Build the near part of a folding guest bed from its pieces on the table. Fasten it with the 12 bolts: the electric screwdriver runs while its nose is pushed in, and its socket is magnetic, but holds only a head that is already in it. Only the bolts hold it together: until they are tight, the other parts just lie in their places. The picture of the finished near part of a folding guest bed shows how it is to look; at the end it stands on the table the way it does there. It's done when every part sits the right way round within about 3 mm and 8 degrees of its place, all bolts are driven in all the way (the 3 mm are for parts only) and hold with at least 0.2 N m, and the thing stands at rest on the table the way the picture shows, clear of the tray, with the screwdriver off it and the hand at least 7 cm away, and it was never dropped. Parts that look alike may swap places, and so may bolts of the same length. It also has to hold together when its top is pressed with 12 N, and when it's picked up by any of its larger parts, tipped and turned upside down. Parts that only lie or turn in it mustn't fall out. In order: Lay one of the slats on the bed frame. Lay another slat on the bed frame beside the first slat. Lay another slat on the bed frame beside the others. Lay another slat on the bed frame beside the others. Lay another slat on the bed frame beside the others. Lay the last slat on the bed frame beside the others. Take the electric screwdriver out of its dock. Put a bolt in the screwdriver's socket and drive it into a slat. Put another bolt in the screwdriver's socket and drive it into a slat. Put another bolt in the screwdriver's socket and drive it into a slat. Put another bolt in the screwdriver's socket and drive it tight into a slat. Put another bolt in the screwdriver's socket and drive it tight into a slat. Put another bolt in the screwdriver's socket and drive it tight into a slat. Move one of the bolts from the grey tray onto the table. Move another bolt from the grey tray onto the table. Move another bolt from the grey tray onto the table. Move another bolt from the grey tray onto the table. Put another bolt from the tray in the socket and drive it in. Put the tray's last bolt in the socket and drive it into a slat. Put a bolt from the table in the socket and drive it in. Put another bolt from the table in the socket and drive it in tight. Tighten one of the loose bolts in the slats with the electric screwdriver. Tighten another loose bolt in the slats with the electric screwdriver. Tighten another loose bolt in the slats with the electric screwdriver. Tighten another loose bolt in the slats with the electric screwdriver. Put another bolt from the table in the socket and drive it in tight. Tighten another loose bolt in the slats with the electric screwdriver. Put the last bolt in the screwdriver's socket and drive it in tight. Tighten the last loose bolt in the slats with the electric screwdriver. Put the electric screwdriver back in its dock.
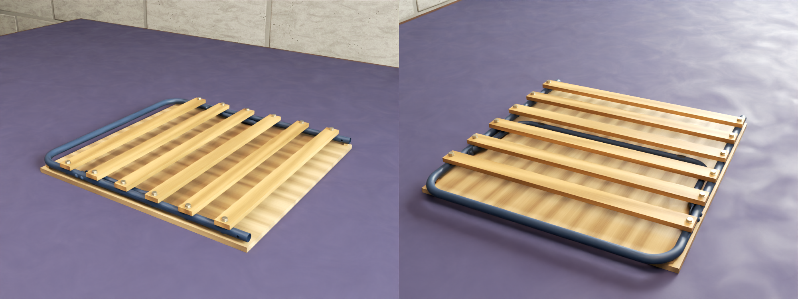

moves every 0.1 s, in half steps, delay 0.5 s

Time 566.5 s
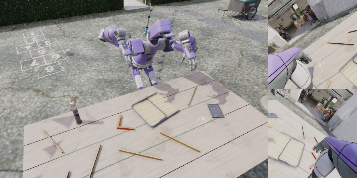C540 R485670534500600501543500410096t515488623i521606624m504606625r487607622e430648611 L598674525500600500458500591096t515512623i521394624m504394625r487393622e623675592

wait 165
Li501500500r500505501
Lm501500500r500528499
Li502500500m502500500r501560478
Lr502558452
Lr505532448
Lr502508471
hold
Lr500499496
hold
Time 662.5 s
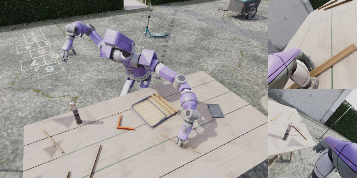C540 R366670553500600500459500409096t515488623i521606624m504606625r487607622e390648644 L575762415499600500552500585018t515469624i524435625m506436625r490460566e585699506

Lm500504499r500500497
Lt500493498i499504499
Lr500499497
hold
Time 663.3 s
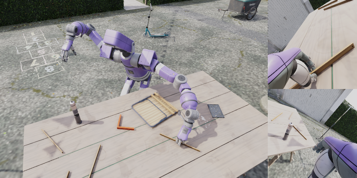C540 R366670553500600500459500409096t515488623i521606624m504606625r487607622e390648644 L575762415499600500552500585001t516458622i523441624m506442624r490459559e585699506

Li499505498
hold
hold
hold
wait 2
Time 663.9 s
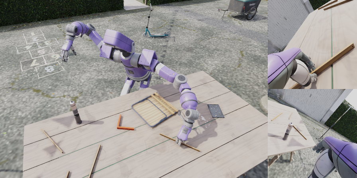C540 R366670553500600500459500409096t515488623i521606624m504606625r487607622e390648644 L575762415499600500552500585001t516458622i524442624m506442624r490457556e585699506

hold
hold
Lm500505499
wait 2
Li499506499
Lm500505498
Lt501490496
Lt501489496i499506498
hold
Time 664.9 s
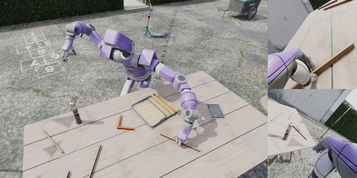C540 R366670553500600500459500409096t515488623i521606624m504606625r487607622e390648644 L575762415499600500552500585001t516458622i523442625m506443625r490457556e585699506

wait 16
Li499507498
hold
hold
hold
hold
L496492502
L492472506500504500500
L485450511500510500500
L473438517500516500500
L460438528500522500500
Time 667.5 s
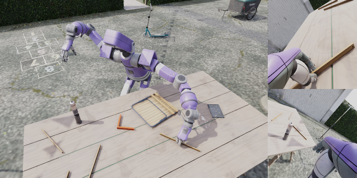C540 R366670553500600500459500409096t515488623i521606624m504606625r487607622e390648644 L575762415499600500552500585001t516458623i524443625m506443625r490457556e585699506

L447444538500530500500
L437450545500536500500
L433460550501540502500t501488496
L430470553501540502500
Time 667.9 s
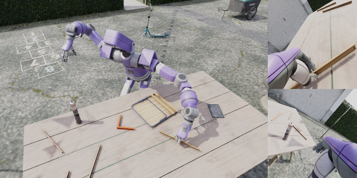C540 R366670553500600500459500409096t515488623i521606624m504606625r487607622e390648644 L573755417500600500556500583001t516458623i524443625m506443625r490457556e588695508

L427478557501542502500i498507497
L426484558501542502500m500506498
L424488558501542502500
L425492560502542499500
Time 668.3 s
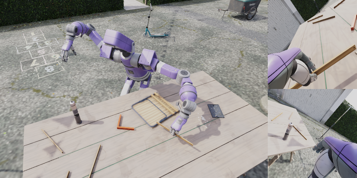C540 R366670553500600500459500409096t515488623i521606624m504606625r487607622e390648644 L562743425500600500574500568001t516458623i524443625m506443625r490457556e591691513

L428494559502540499500
L435496553501536502500
L445496544501530502500
L460498532503522501500
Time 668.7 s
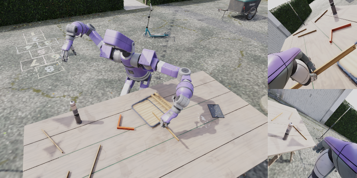C540 R366670553500600500459500409096t515488623i521606624m504606625r487607622e390648644 L546739437500600499590500543000t516458623i523443625m506443625r490457556e593689515

L482498513
hold
hold
hold
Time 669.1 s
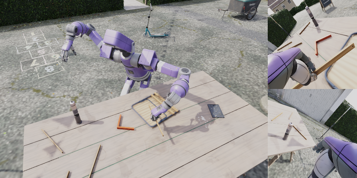C540 R366670553500600500459500409096t515488623i521606624m504606625r487607622e390648644 L532737449500600500599500517000t516458623i523443625m506443625r490457556e592689514

hold
B500498503
B499493510
L498500501 B499487520
